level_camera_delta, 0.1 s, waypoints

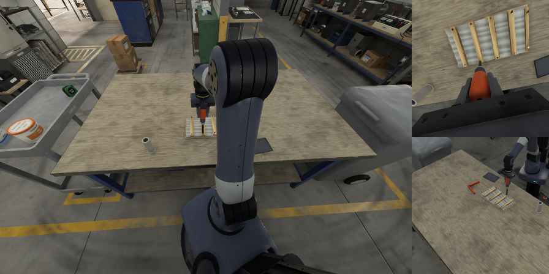R -15 497 522, -1 100 1, 99 1 12, 34. Base. Camera 688, 0 80 61, 100 0 0

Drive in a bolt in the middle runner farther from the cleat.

R501504498498500499490 B500499500
